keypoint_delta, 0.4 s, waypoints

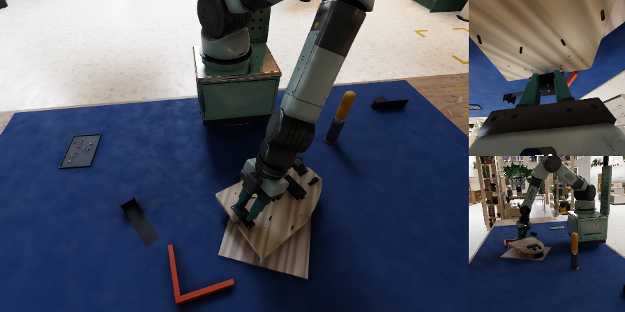R 40 532 295, -32 92 -24, 59 -1 -81, 30. Camera 633, 1 75 66, 100 -2 0

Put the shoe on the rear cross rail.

R507513502514499475479499522
